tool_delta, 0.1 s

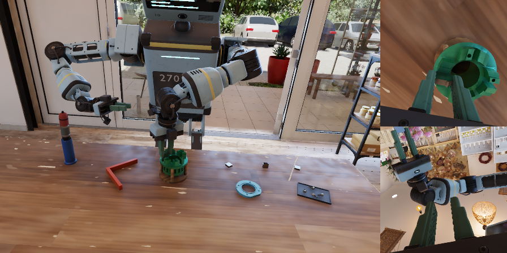R -243 388 949, 92 -14 -37, 37 0 93, 21. L -64 491 783, -4 100 6, 83 0 55, 23. Base. Camera 609, 2 44 90, 100 -5 0

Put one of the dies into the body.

R500499500500500500500 L500500504500493500477 B500500500
